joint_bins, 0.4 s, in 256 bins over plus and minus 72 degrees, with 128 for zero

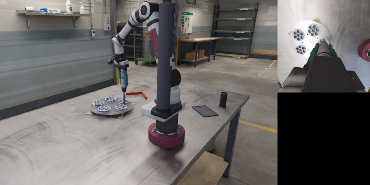R joints 10 18 108 -26 63 74, 358 -90 184, -1 -12 -99, -100 9 0, 32. Camera -425 704 510, 61 -72 -33, -77 -64 -1

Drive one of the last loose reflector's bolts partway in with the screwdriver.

128 129 129 128 126 129 0
